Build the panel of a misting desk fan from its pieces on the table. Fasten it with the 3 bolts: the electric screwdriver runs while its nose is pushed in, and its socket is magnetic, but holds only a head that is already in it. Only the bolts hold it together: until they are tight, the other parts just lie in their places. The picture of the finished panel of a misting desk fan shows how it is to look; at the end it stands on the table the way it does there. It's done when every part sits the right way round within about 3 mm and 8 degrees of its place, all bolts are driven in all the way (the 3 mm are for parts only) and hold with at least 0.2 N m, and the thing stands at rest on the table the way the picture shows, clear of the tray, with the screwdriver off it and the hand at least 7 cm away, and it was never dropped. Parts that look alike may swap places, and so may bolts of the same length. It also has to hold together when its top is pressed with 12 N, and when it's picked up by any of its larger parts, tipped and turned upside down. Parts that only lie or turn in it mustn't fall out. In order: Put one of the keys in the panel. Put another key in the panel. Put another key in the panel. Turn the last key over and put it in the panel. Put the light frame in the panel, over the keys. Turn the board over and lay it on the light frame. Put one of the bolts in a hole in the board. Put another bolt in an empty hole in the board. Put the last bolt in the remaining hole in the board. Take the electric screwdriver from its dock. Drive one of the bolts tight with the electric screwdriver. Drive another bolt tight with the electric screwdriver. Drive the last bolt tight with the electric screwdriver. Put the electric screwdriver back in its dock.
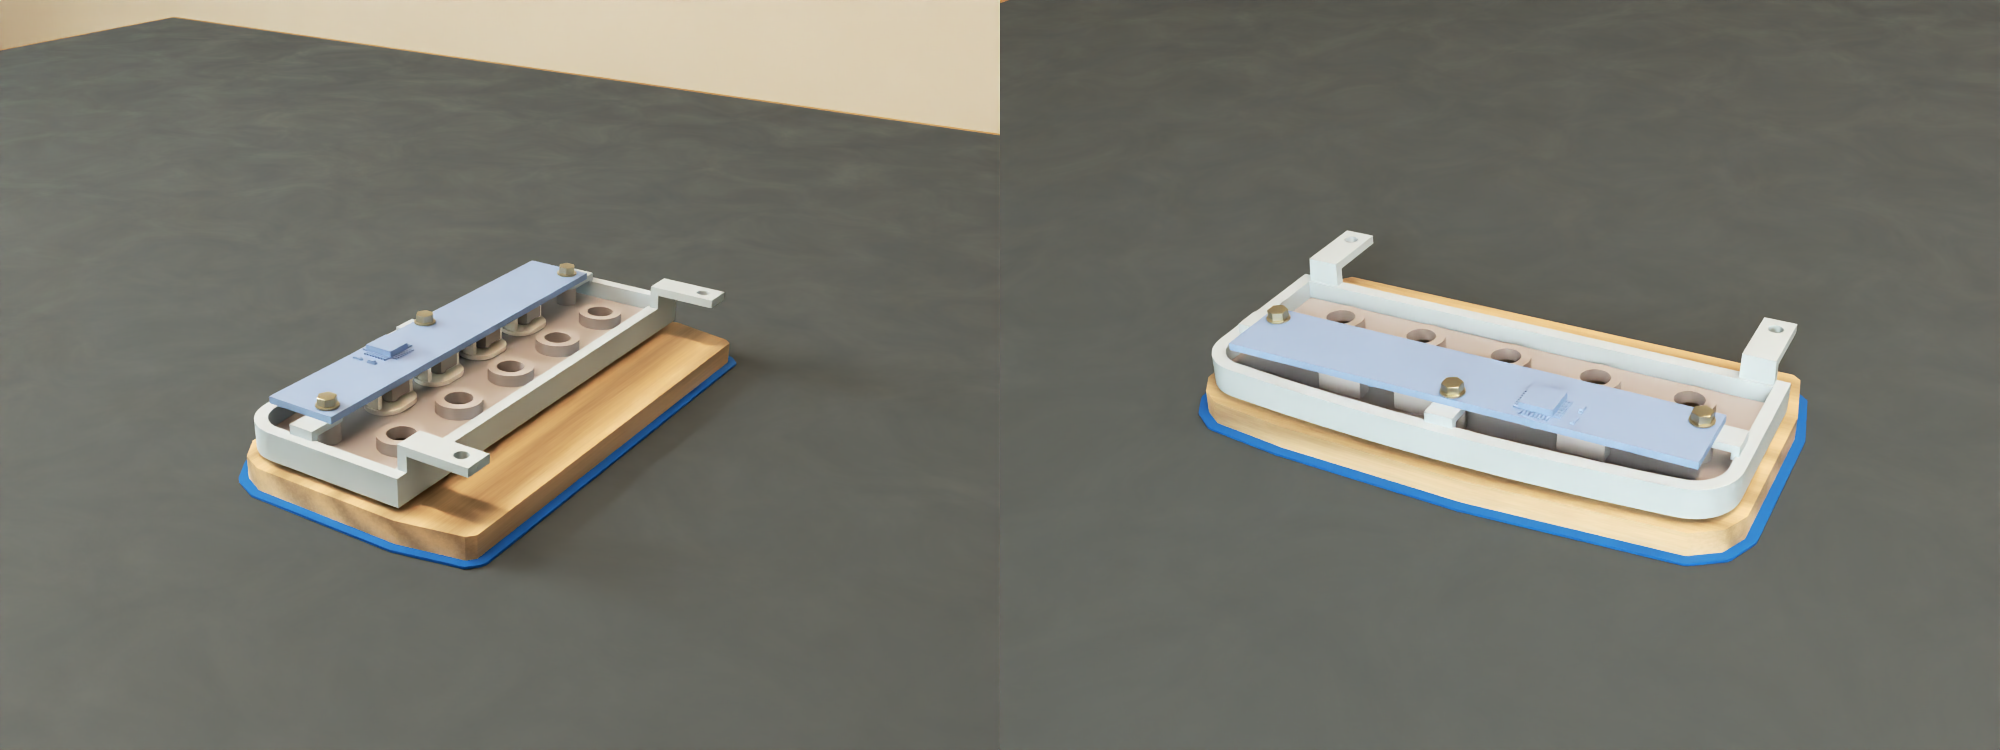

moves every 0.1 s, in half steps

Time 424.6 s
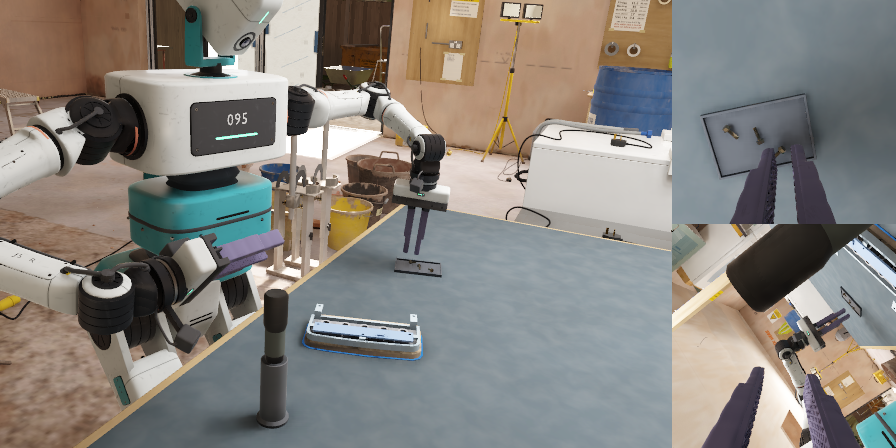C519 R481585465565498576447571547039e366571434 L554635594497599512401495513016e526552654

L504498498500442493500
L504496498501442494500
L503496499501442494500
L503496499500440493500
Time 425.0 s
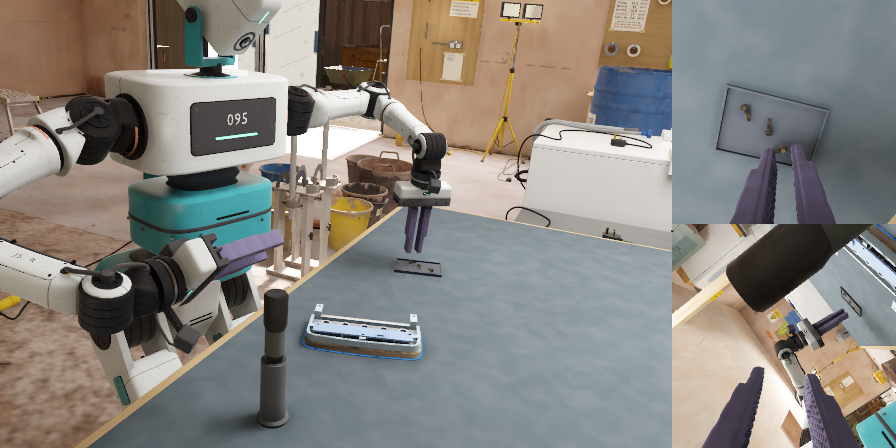C519 R481585465565498576447571547039e365571434 L555634594497599511405500469016e526551654

L502496497499440494500
L502496497499442494500
L503498499501442494500
L503496499501442494500e496506502
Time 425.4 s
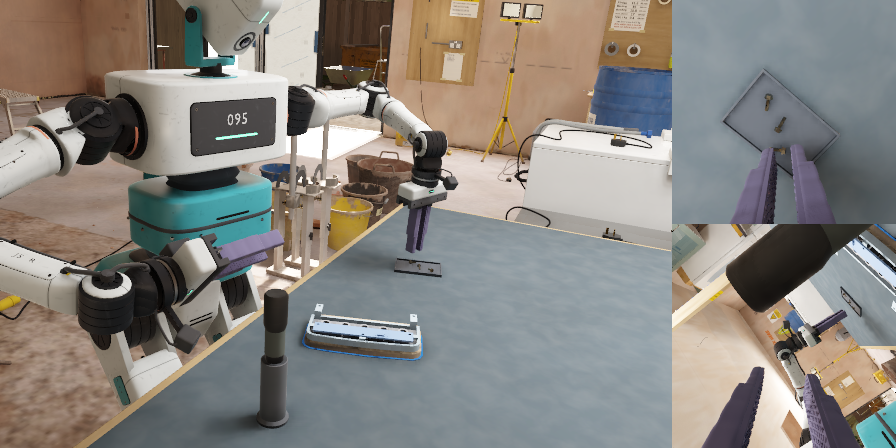C519 R481585465565498576447571547039e366571434 L555633594497600509428504430016e525551654

Re500496500 L501496498499440494500
L501496498499440494500e495502504
Re502494501 L504496498499442494500
L504498498500442496500e499506502
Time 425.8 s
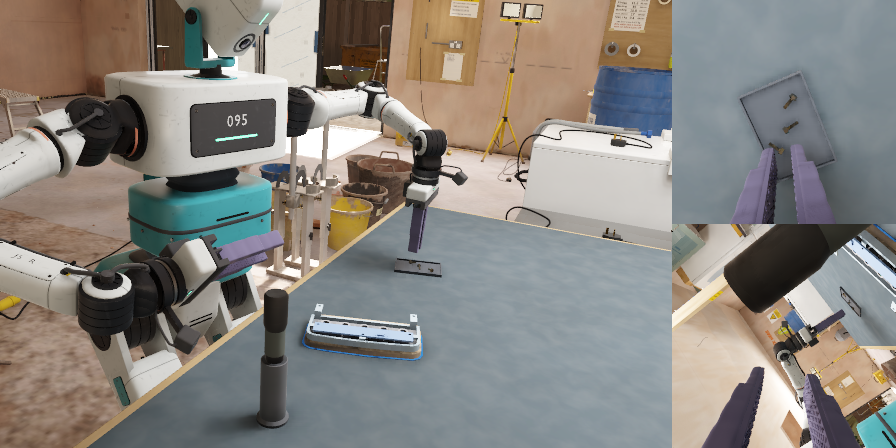C519 R481585465565498576447571547039e366571434 L556632593497600507467506406016e525550655

Re500496500 L503498499500440496500
L501498498499442497500e495510504
Re500494500 L504494498499442494500
L503496499500440496500e496506502
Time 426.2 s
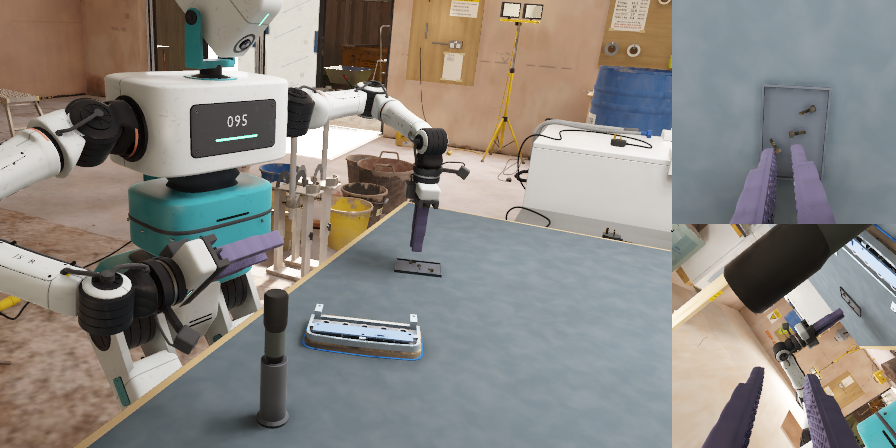C519 R481585465565498576447571547039e365571434 L556632593498600506511506401016e524551655

Re502494501 L503496499499440497500
L503498499499442497500e496506502
Re500494500 L502498497498442496500
L499500497499440497500e495510504
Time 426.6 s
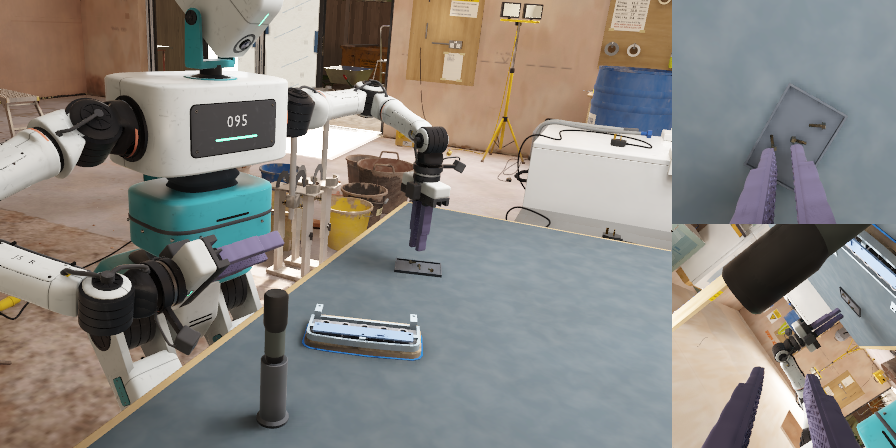C519 R481585465565498576447571547039e365571434 L557631592498600504554504416016e523550656

Re502494501 L503496499499440497500
L503496499498442499500e496508502
Re502494501 L503496499499442497500
L501498498499440497500e496510502
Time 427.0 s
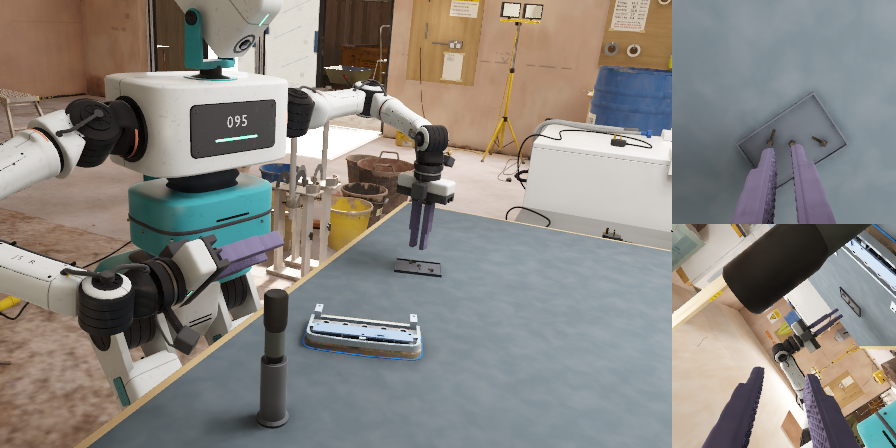C519 R481585465565498576447571547039e365571434 L557630592498600502586503449016e523550656

Re500492500 L504496498498440499500
L503498499498442499500e496510502
Re502494501 L504498498498442499500
L501506498498446499500e498508503
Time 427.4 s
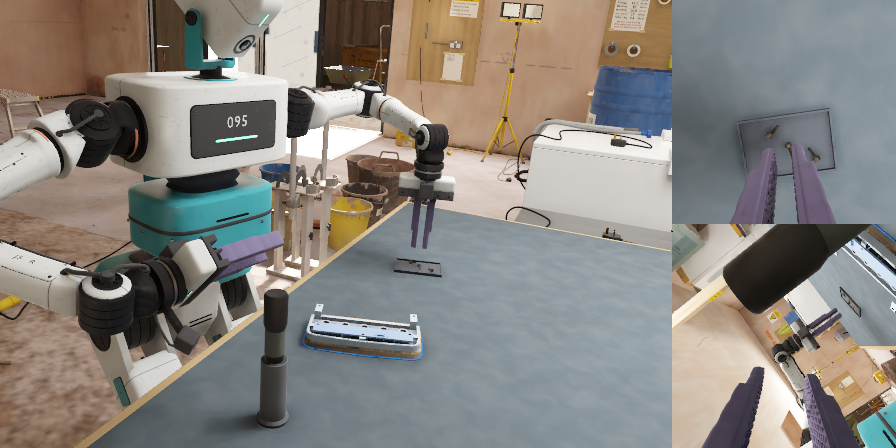C519 R481585465565498576447571547039e365571434 L558630592499600500600501492016e523550656

Re502494501 L501518498498454499500
L498530499498464499500e501510498
Re501494498 L500532500500480500500
L500528500500494500500e504510498
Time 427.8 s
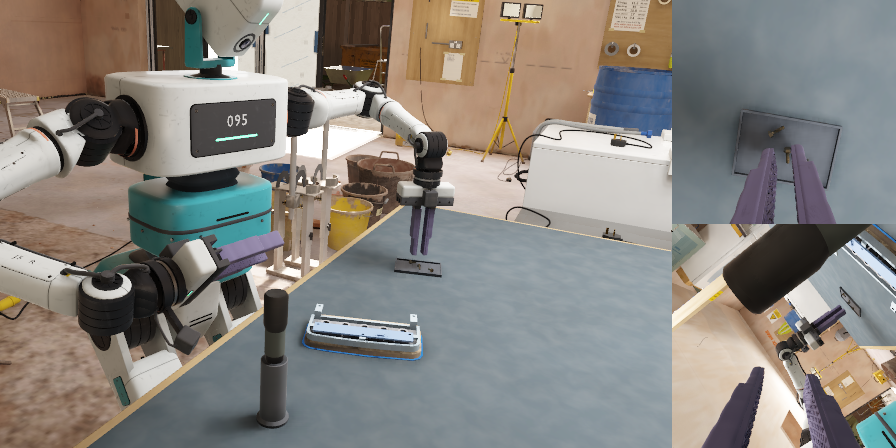C519 R481585465565498576447571547039e366571434 L558635592499600500598501519016e523551656

L501514498
hold
hold
hold
hold
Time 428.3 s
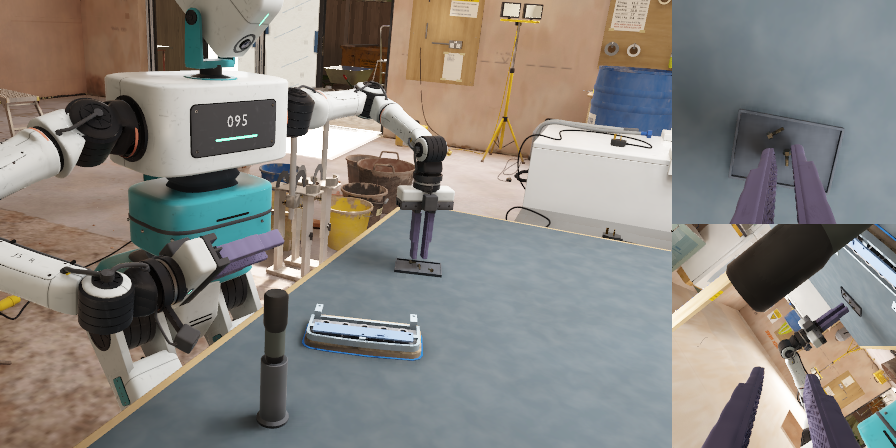C519 R481585465565498576447571547039e365571434 L558637591500600499598500519016e523552656

hold
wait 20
L500506500
L503518499
L504528500
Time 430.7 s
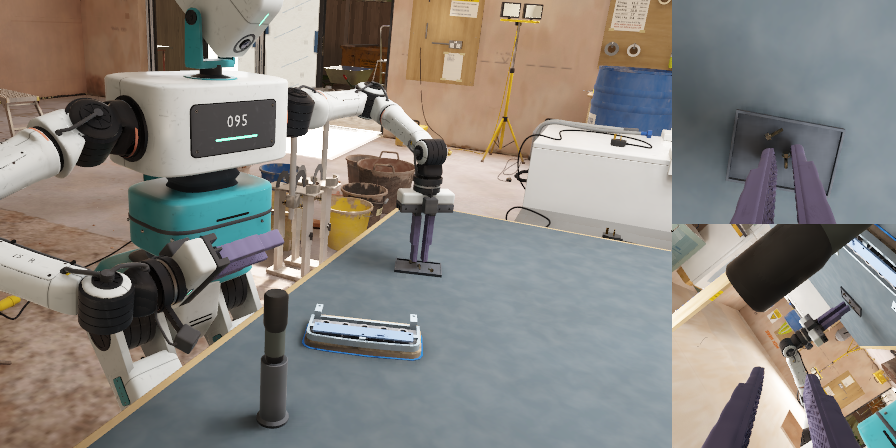C519 R481585465565498576447571547039e365571434 L558640591500600499598500519016e524552655

L503528502
L502522501
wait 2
L500502500
hold
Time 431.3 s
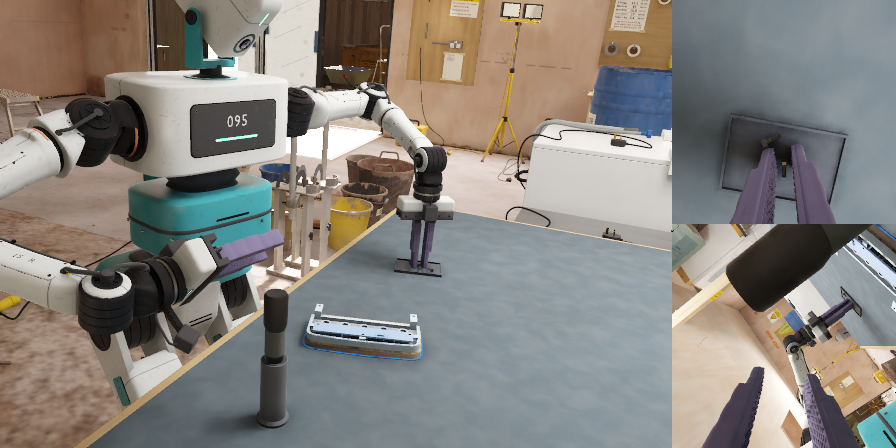C519 R480585465565498576447571547039e365571434 L559643592500600499598500519016e525552655

hold
hold
L500502500500500500485
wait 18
L500494500
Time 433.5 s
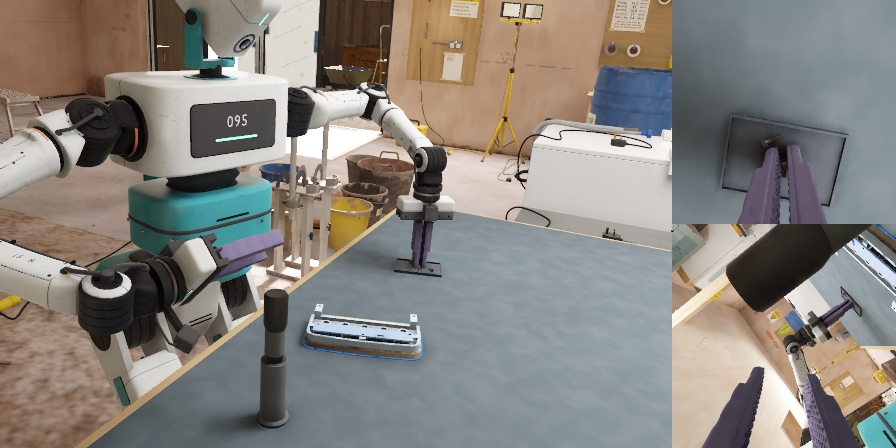C519 R480585465565498576447571547039e365571434 L559643591500600499598500519008e525552654

L500478500
L501456494499504497500
L507434481499510494500
L514432462497520489500
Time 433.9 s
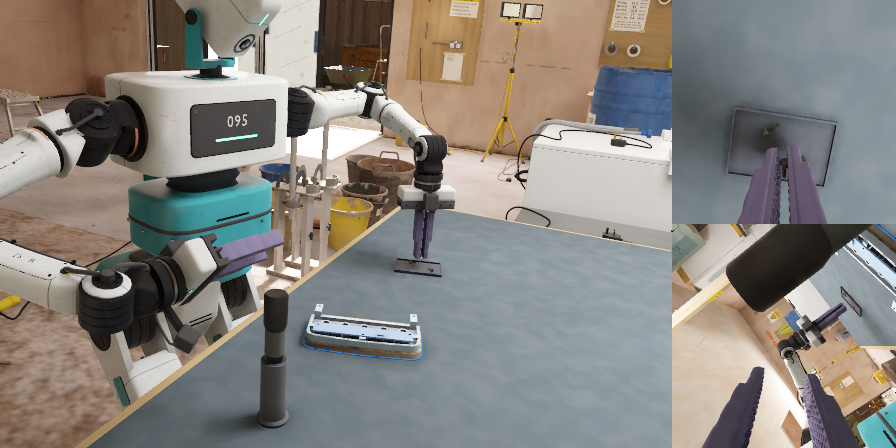C519 R481585465565498576447571547039e365571434 L559634590502600498599498515008e524552655

L526456436494534480500
L532480414494544472500
L534492403496546469500
L532494402498546466500
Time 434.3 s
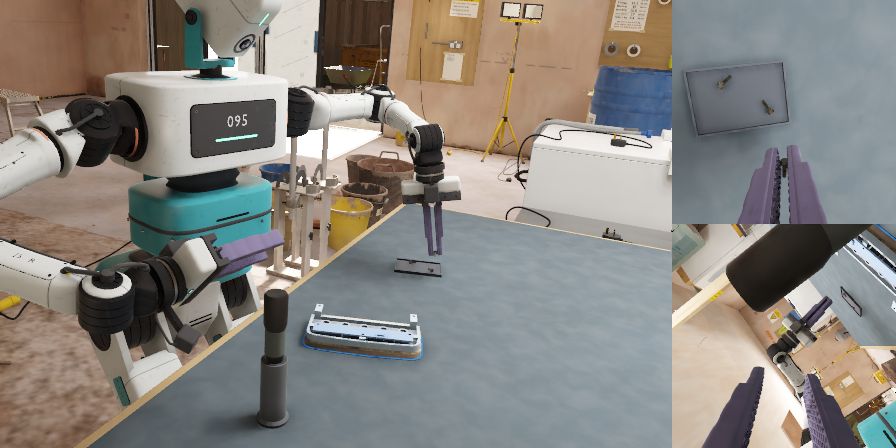C519 R481585465565498576447571547039e365571434 L566628573520598492597480486008e531554649

L530494403499548464500
L528492406502546463500
L520492407504544463500
L512492409507544462500e541514438
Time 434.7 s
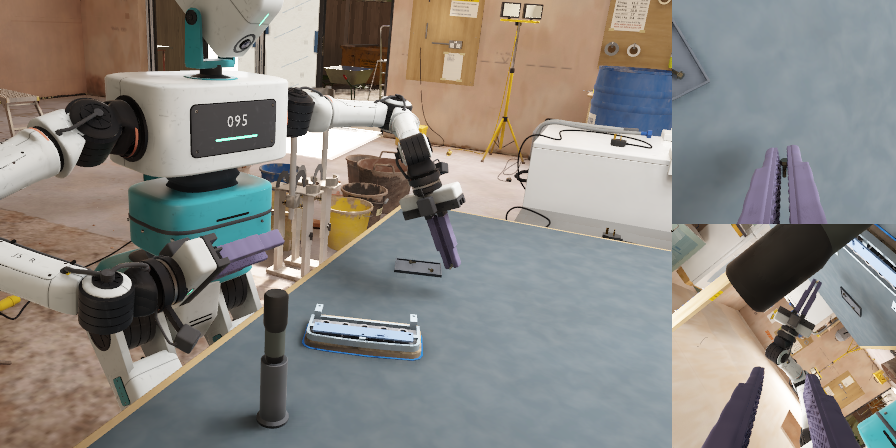C519 R481585465565498576447571547039e365571434 L572626551541590483577456453008e541558637

L504492413510542461500
L495490417513540461500
L484492419516538458500
L477490420517536457500
